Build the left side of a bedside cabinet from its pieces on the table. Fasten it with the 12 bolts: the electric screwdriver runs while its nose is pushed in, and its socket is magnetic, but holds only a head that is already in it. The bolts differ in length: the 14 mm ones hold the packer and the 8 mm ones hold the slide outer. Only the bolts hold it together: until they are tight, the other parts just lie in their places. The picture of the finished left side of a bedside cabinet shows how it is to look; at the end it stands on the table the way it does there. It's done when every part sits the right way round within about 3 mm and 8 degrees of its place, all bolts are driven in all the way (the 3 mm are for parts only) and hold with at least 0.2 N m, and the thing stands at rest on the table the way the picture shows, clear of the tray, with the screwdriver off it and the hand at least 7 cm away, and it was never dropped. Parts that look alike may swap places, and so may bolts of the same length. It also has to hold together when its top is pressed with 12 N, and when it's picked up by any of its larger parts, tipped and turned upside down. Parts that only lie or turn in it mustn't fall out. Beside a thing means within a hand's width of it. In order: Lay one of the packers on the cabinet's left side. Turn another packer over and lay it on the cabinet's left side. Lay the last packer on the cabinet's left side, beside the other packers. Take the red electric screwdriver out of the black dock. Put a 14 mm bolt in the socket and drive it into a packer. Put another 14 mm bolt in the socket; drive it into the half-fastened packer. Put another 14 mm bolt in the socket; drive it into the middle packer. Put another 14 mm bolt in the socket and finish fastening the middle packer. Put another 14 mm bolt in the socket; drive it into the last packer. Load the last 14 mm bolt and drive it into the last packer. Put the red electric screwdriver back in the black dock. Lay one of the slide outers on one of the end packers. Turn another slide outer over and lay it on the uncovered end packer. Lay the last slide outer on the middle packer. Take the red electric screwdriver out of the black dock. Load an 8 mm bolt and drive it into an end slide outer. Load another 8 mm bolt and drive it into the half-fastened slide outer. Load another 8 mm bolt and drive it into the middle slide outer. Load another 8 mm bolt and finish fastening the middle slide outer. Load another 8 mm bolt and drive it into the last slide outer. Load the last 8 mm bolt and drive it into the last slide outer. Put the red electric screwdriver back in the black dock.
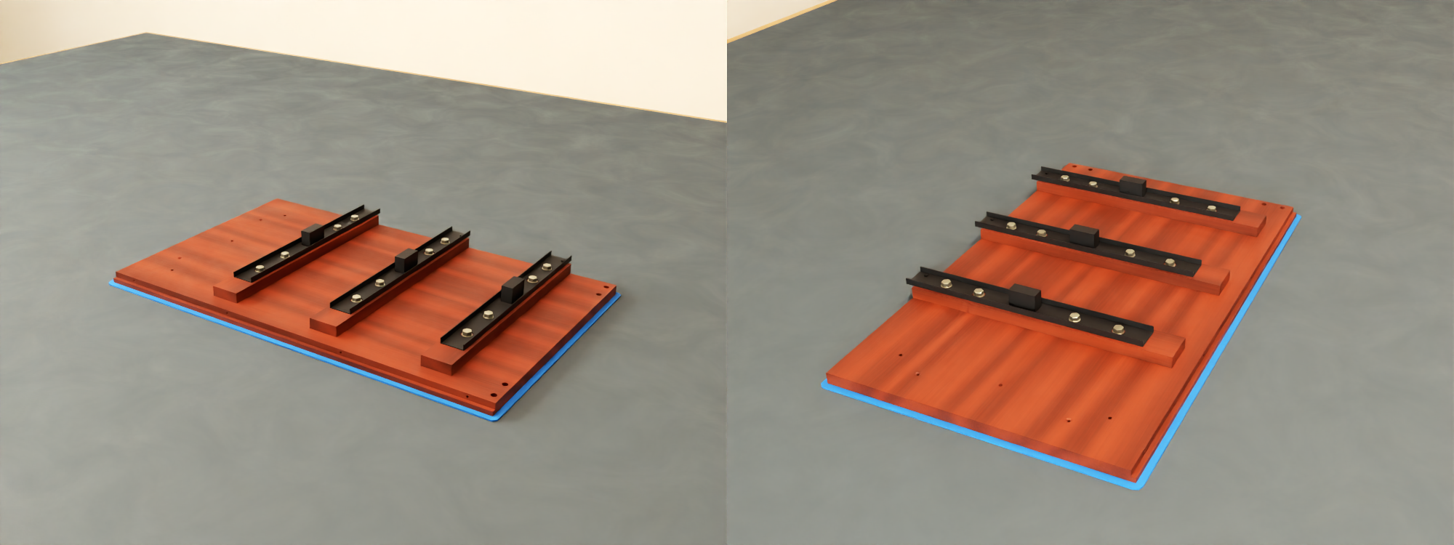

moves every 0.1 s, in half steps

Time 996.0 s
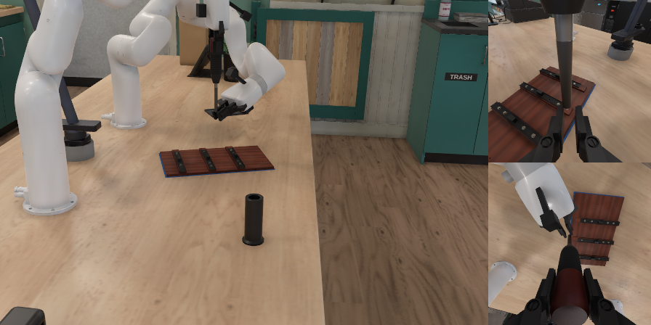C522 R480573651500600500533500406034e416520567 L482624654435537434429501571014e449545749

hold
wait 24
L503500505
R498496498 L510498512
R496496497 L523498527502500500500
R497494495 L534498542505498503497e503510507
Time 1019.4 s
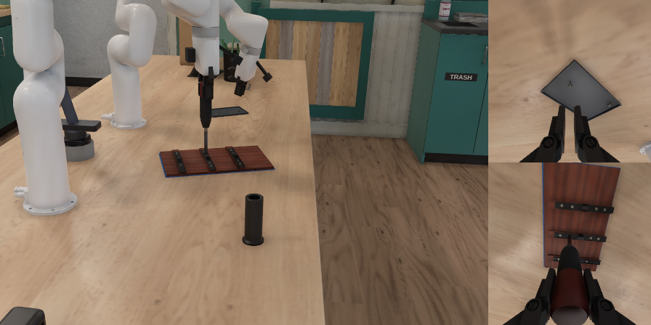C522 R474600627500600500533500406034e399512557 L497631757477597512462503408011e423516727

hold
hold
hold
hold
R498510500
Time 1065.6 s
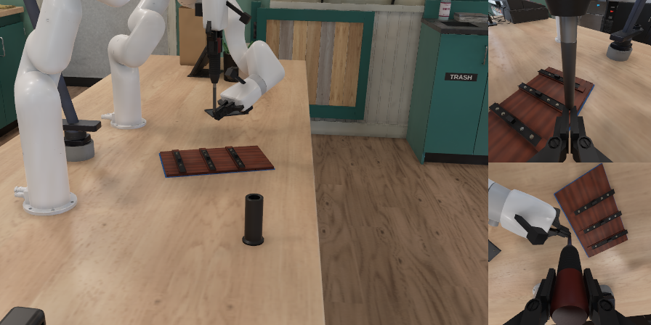C522 R479573652499600500477500403034e415520568 L482623655434536434429500571002e449533732

R500498500
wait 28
R500496500
hold
R500494500
hold
hold
hold
hold
hold
hold
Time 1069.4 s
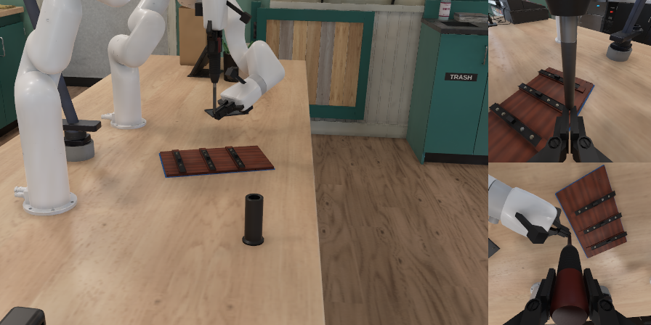C522 R479572652500600500478500403034e415520568 L482623655434536434429500571002e449533732

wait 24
R500498500
L500502500500500498514
L500502500500500498508
R498498498
hold
hold
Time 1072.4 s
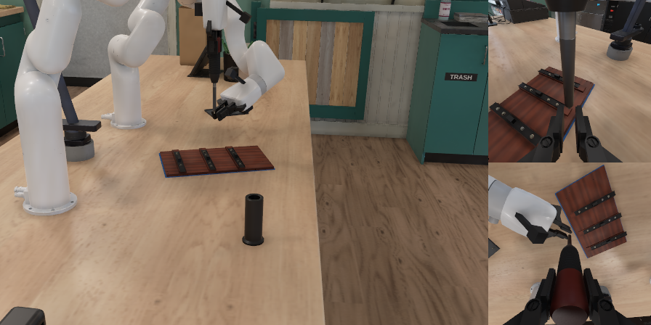C522 R479572652500600500478500403034e415520568 L482624655434537434429501571014e449533732

hold
hold
hold
hold
hold
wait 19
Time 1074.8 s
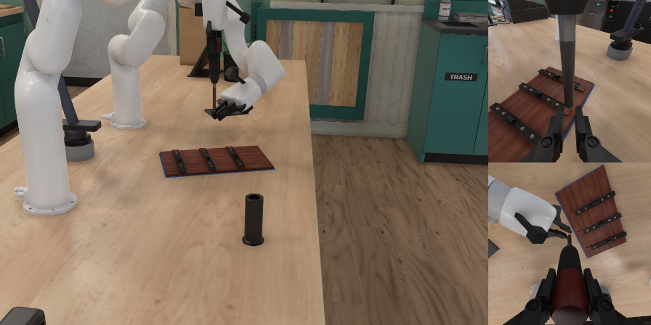C522 R479573652500600500478500403034e415520568 L482623655434537434429501571014e449533732

hold
hold
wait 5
L504500503
L509500508
R498496500 L518500520
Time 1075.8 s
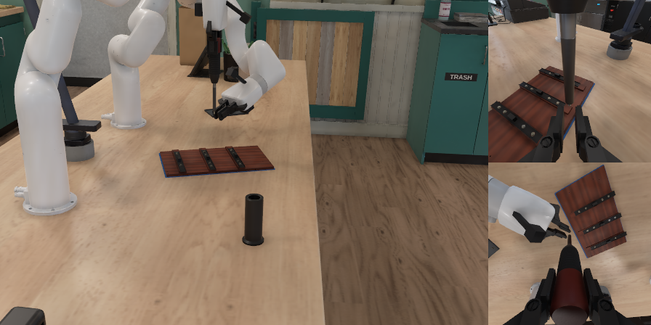C522 R479573652500600500478500403034e415520568 L483623656434537434429501571014e449533732

R496494497 L528500534498500498500
R495494495 L533502549494502491497
R495496495 L527504560488506477500
R494496491 L516508573479512463500e477494532
R491498484 L500508580471518449507
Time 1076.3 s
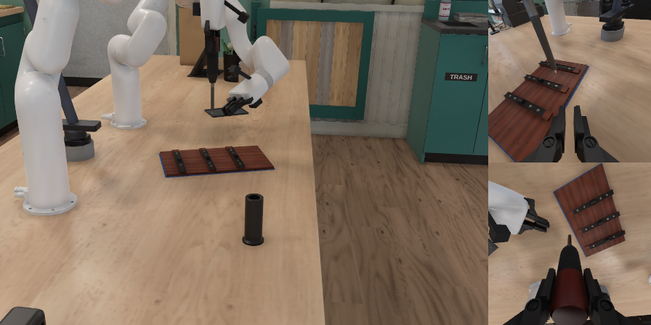C522 R478572650500600500478500403034e414519567 L489625671438542433436523573011e447534737

R489502471 L489508585467522438500
R482510456 L487506585466524434500
R476516438 L486510589469528433500
R471522423 L487510587471530433500e442476523
R467528412 L487510585473532431500
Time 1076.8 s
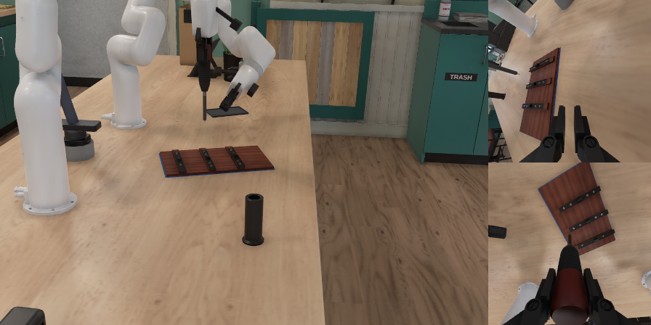C522 R472576636500600500478500402034e401513559 L486627693452556432483569570011e433527744

R466526407 L484512591475532434500
R465526409 L485510585477536434500
R463528409 L489512587479538433500
R468530408 L491512588481540433500
R469530408 L488510591485542432500e451492513
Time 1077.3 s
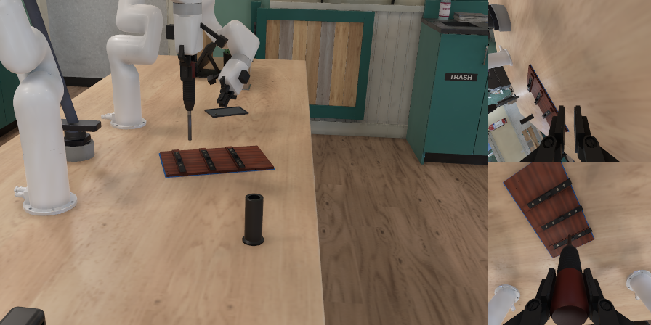C522 R463584612500600500478500403034e377511552 L482630716468568434548572550011e420522747

R475528423 L486512589487542434500
R480528445 L487512587489542434500
R489526465 L485510587491544435500
R495522483 L484508589495546436500
R499512496 L485506587498546438500
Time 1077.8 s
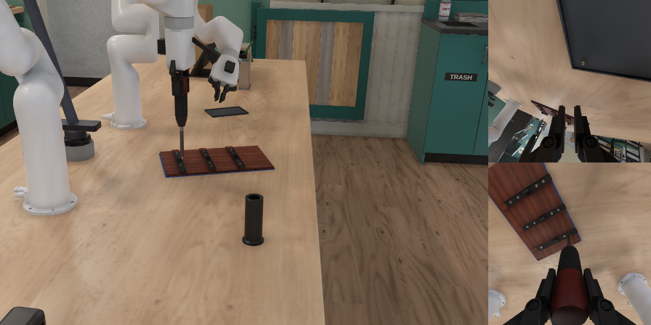C522 R459591601500600500478500403034e368512549 L478632739485577437594532516011e408521750

L488506579499542445500
L492504562500534457500
L496504542502524472500
L498500522501514484500
hold
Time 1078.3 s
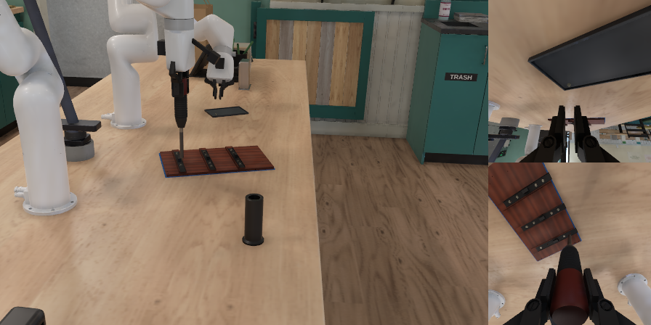C522 R459592601500600500478500403034e368512549 L477633752494580440600503494011e400523753

L500500502
hold
L500500500500500500500
hold
hold
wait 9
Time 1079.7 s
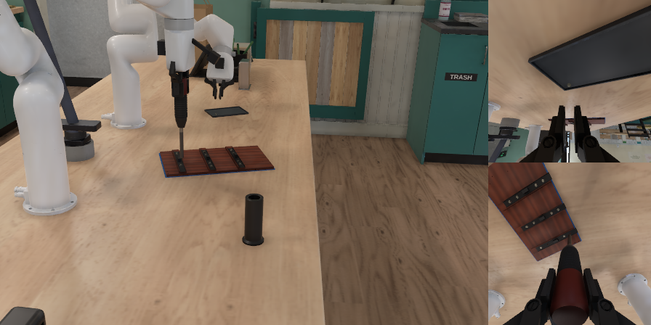C522 R459592601500600500478500403034e368512549 L477633752494580440600503493011e400523753

hold
hold
hold
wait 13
R500502500
R500506498
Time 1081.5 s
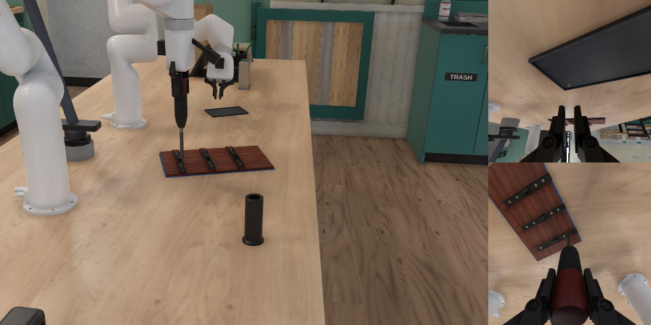C522 R459592601500600500478500403034e368512549 L477633752494580440600503493011e400523753

R498510498
R498510498
R498510498
R500510500
R500510500
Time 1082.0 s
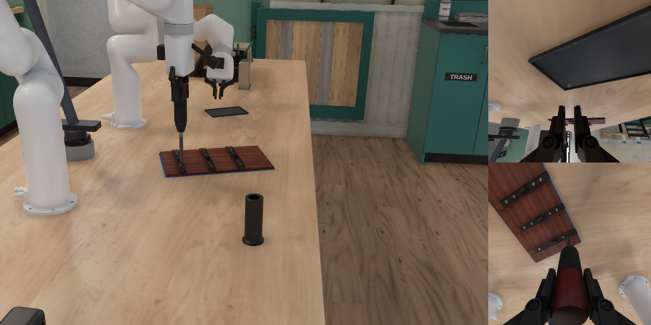C522 R459595601500600500478500403034e368512549 L477633752494580440600503493011e400523753

R500510498
R500510498
R500508498
R500506500
R502504500
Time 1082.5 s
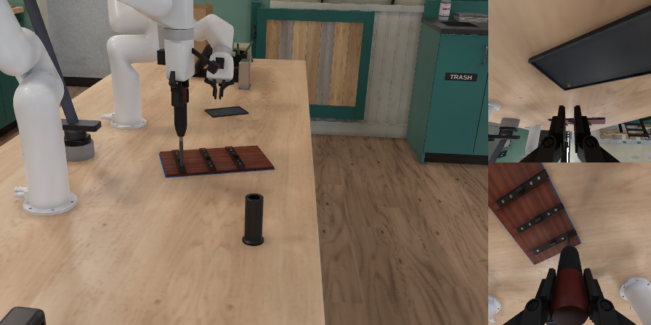C522 R459598600500600500478500403034e369512549 L477633752494580440600503493011e400523753

R500504500
R500504500
hold
R500498500
hold
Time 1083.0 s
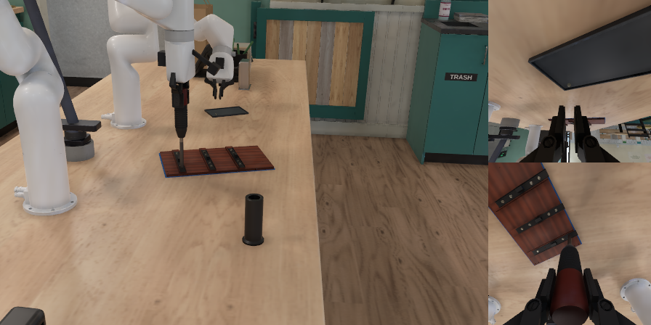C522 R459599601500600500478500403034e369512549 L477633752494580440600503493011e400523753

hold
hold
hold
hold
hold
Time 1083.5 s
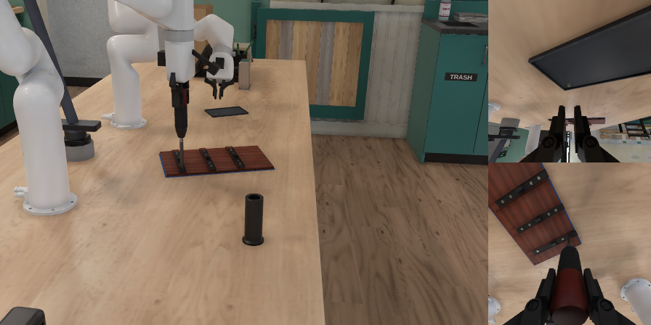C522 R459599600500600500478500403034e369512549 L477633752494580440600503493011e400523753

hold
hold
hold
hold
hold
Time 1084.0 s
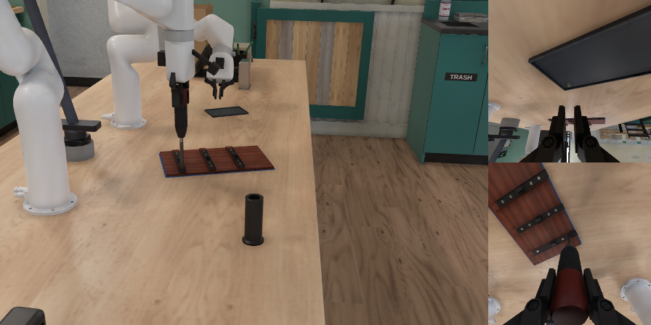C522 R459599600500600500478500403034e369512549 L477633752494580440600503493011e400523753

hold
hold
hold
hold
hold
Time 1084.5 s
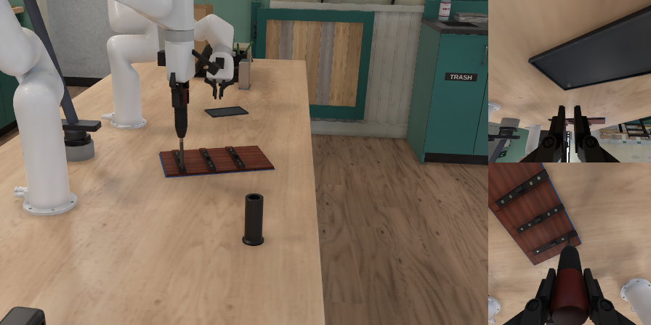C522 R459599600500600500478500403034e369512549 L477633752494580440600503493011e400523753

hold
hold
hold
hold
R498498502
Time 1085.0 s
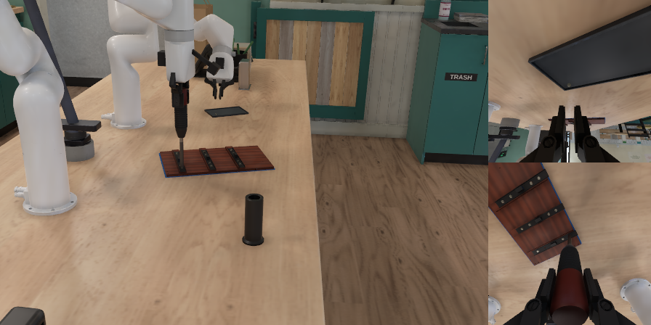C522 R459599600500600500478500403034e369512549 L477633752494580440600503493011e400523753

R497500504
R497500505
hold
R500500498
R504500493
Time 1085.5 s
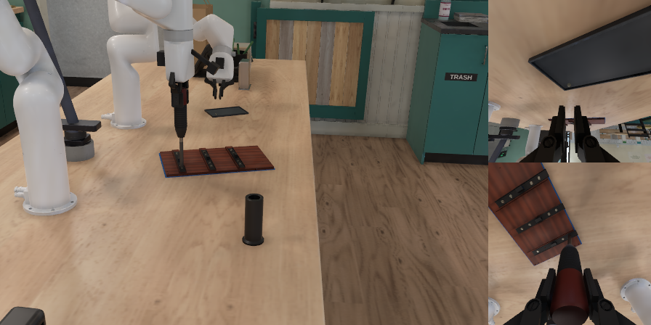C522 R459599601500600499478499403034e369512549 L477633752494580440600503493011e400523753

R504500491
hold
R498500500
R495500503
R493500505
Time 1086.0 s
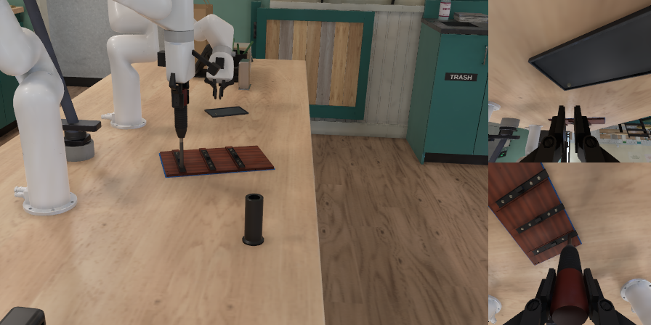C522 R459599600500600501478501403034e368512549 L477633752494580440600503493011e400523753

hold
R498500502
R500500500
R502500500
hold
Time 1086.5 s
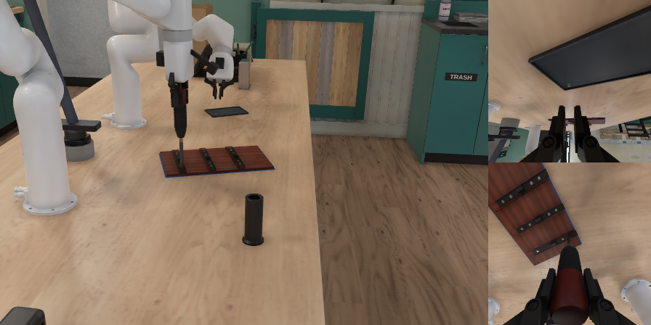C522 R459599601501600500478500403034e368512549 L477633752494580440600503493011e400523753

hold
hold
hold
hold
hold
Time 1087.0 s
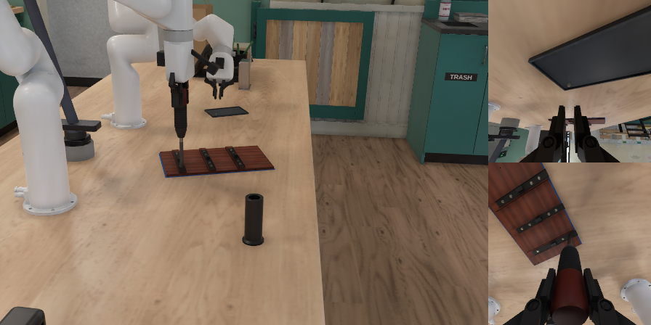C522 R459599601500600500478500403034e369512549 L477633752494580440600503493011e400523753

hold
hold
hold
hold
hold
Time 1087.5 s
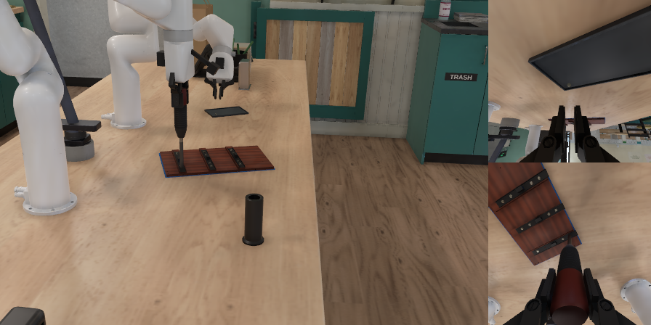C522 R459599601500600500478500403034e368512549 L477633752494580440600503493011e400523753

hold
hold
hold
hold
hold
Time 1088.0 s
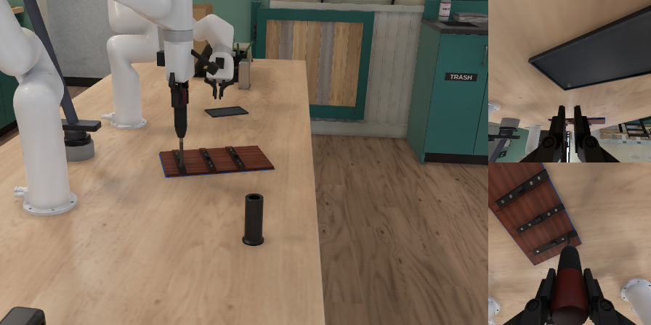C522 R459599601500600500478500403034e368512549 L477633752494580440600503493011e400523753

hold
hold
hold
R502504498
R502506498
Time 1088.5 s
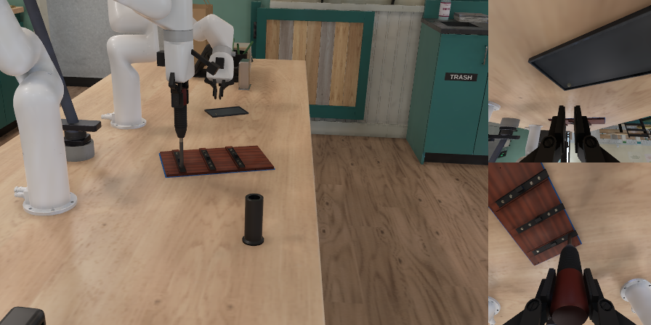C522 R459599601500600500478500403034e369512549 L477633752494580440600503493011e400523753

R502508498
R500508500
R500508500
R500508500
hold
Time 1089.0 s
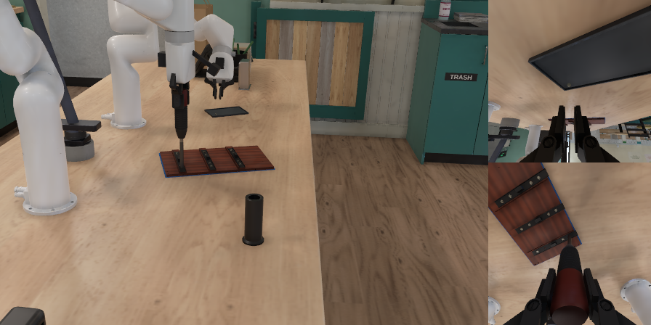C522 R459599601499600500478500403034e370512550 L477633752494580440600503493011e400523753

R498508498
R498508498
R500510498
R500510500
hold
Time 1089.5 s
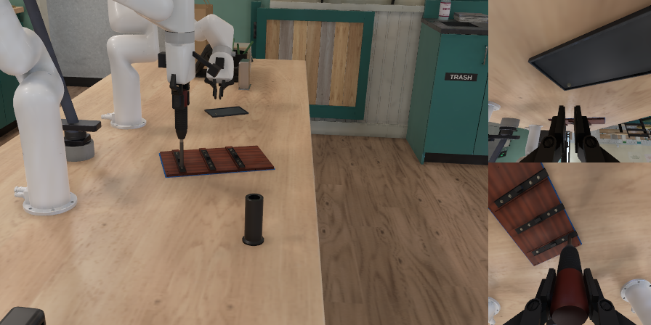C522 R459600601499600500478500403034e370512550 L477633752494580440600503493011e400523753

hold
hold
hold
hold
R498510498
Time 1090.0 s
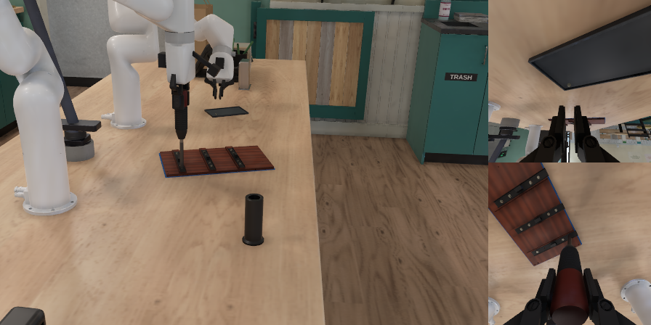C522 R459600601499600500478500403034e370512550 L477633752494580440600503493011e400523753

hold
hold
R500508500
hold
hold
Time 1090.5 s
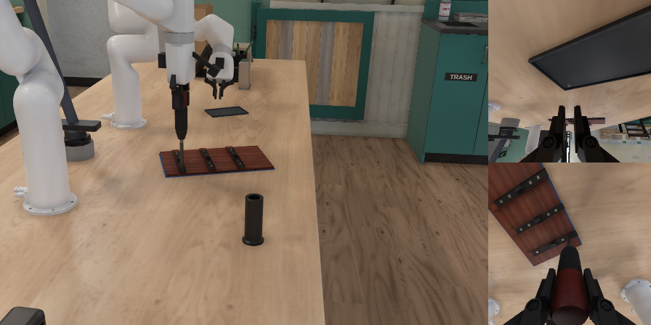C522 R459600601499600500478500403034e370512550 L477633752494580440600503493011e400523753

hold
R498510498
hold
hold
R500508500
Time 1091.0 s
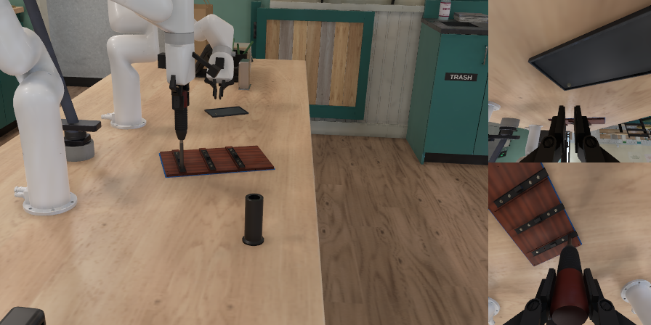C522 R459600601500600500478500403034e370512550 L477633752494580440600503493011e400523753

hold
hold
hold
R498510498
hold
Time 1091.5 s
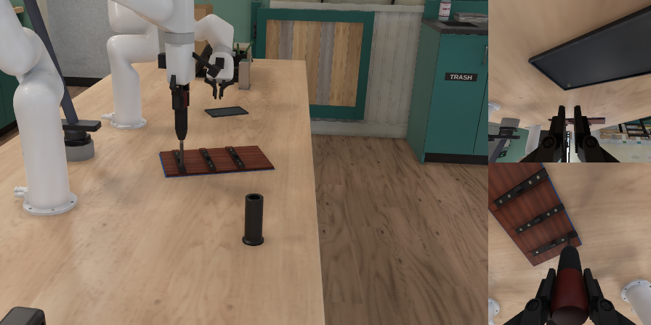C522 R459600601499600500478500403034e370512550 L477633752494580440600503493011e400523753

hold
R500508500
hold
hold
hold
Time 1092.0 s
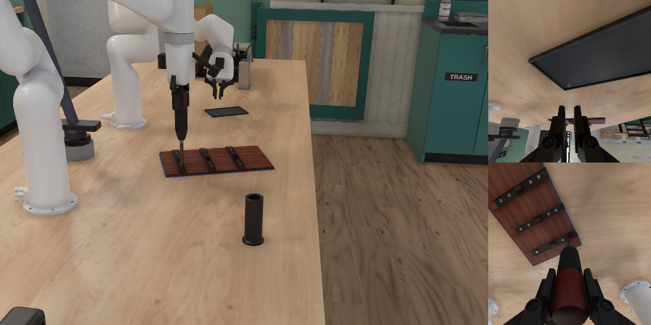C522 R459601601499600500478500402034e370512550 L477633752494580440600503493011e400523753

hold
hold
hold
hold
hold
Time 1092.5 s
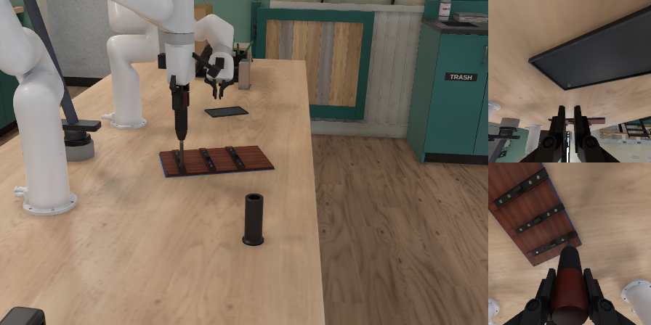C522 R459601601499600500478500403034e370512550 L477633752494580440600503493011e400523753

hold
hold
R498488498
R499450496
R499438496
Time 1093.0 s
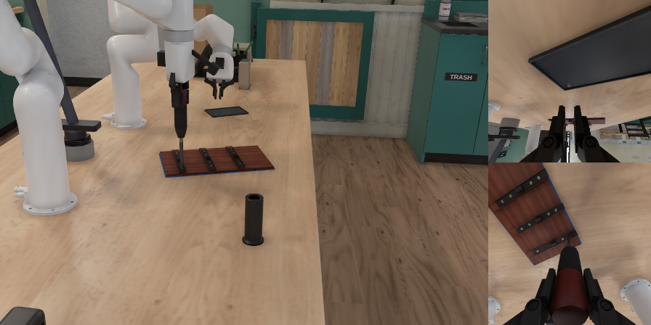C522 R459598600499600500478500403034e368512549 L477633752494580440600503493011e400523753

R504452501
hold
R502496500
hold
hold
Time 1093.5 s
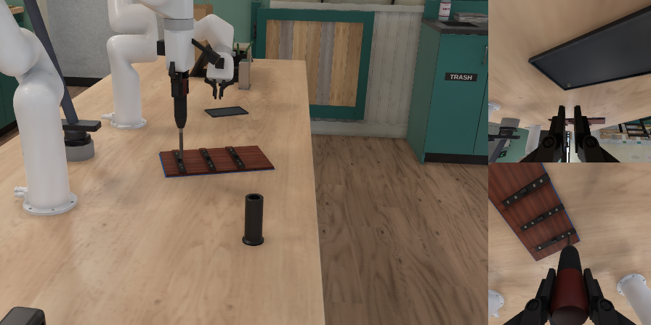C522 R459592600500600500478500403034e367512549 L477633752494580440600503493011e400523753

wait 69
L501504496
L500510492
L497518483
L496526479
L496532471
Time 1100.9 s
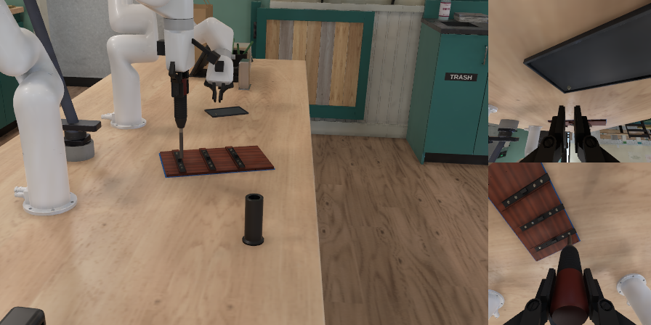C522 R459592600500600500478500403034e367512549 L476637749494580440600503493011e401523754

L496536469498498500500
L497534473
L496530481
L498522489
L497518493
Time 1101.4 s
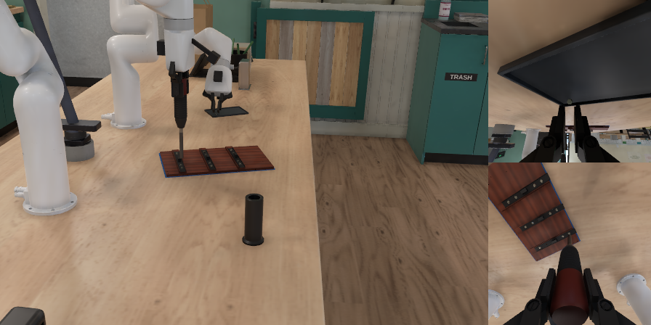C522 R459592600500600500478500403034e367512549 L475645743494579439600503494011e402526757

L500512500
L500506500
hold
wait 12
L500502500500500500496
hold
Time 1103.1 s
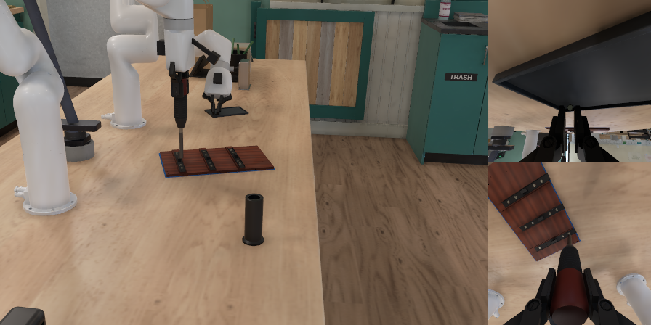C522 R459592600500600500478500403034e367512549 L475646743494579439600503494011e402526758

hold
hold
hold
hold
L500502500502500500497
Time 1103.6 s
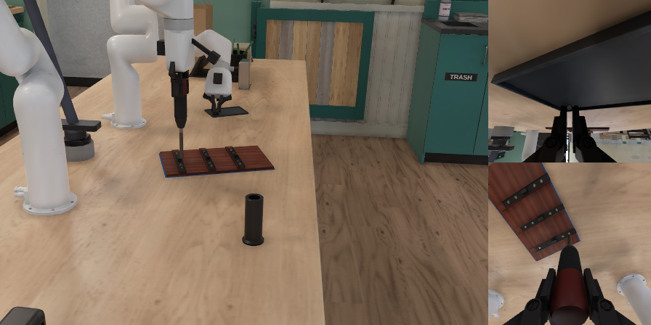C522 R459592600500600500478500403034e367512549 L476646743495579439600502494006e402526758

hold
hold
hold
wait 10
L498498500
L498492500500502500500
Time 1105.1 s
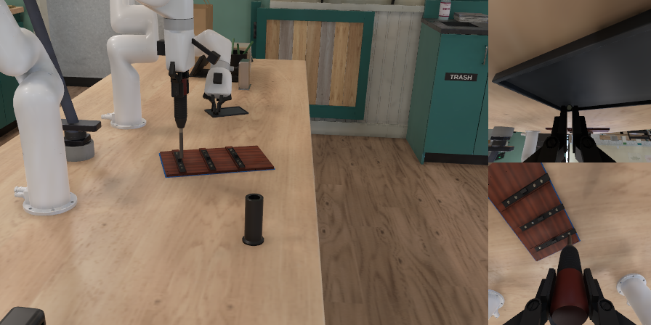C522 R459592600500600500478500403034e367512549 L475646742494580440600503494006e402526758

L500486502500508500500
L503484507502518498500
L505488513504532499500
L505492513504548501500
L508494520504562501500
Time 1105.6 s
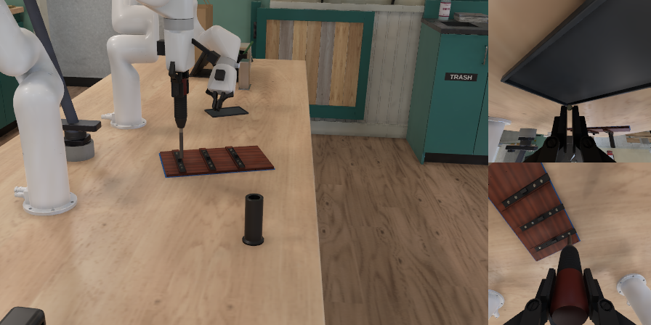C522 R459592600500600500478500403034e367512549 L476643745479581445595502468006e406527758

L508498522502568502500
L508500520499566504500
L507504518497556505500
L508506512497542504500
L504512509497526504500
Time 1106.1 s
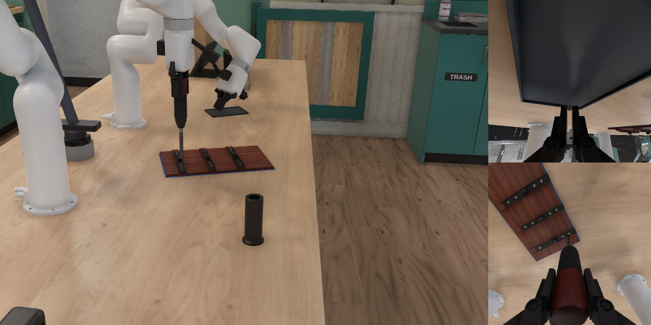C522 R459592600500600500478500403034e367512549 L478644749455580460569503428006e417534763

L502512502500514502500
L500512502
L500508498
L500506500
hold
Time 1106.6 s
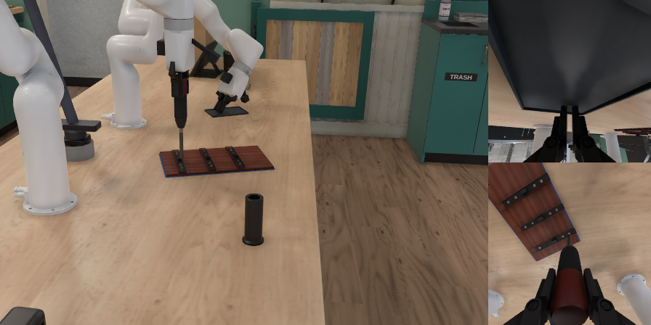C522 R459592600500600500478500403034e367512549 L478646749453579461566503425006e420536764

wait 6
L500500500500500500505
hold
hold
hold
hold
hold
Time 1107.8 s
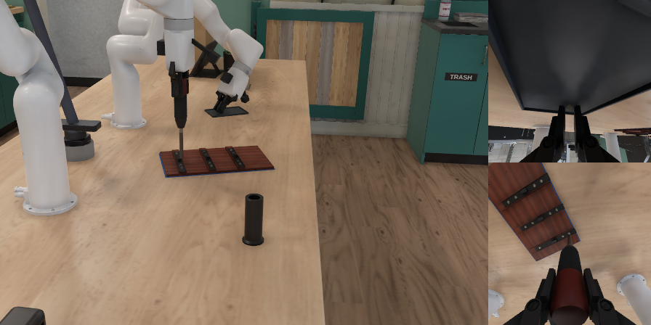C522 R459592600500600500478500403034e367512549 L478646749453579461566503425011e420536764

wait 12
L500496500
L500492500
L500482498505498495500
L499472496512496490503
L499460496525490478500
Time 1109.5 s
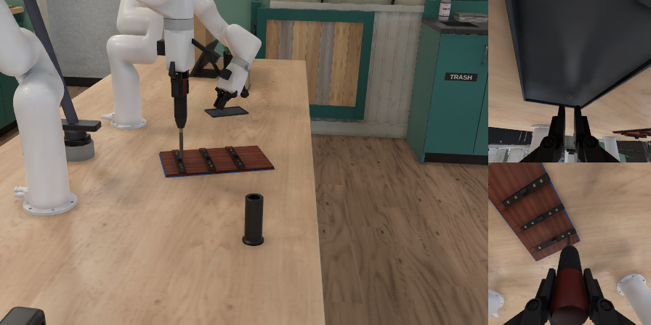C522 R459592600500600500478500403034e367512549 L478641749458584465568504427011e417532761

L497456493535486468500e432410401
L497462495535484466497
L497474493528488473500
L496480499525488476500e469454390
L496484497520490480500e458476434
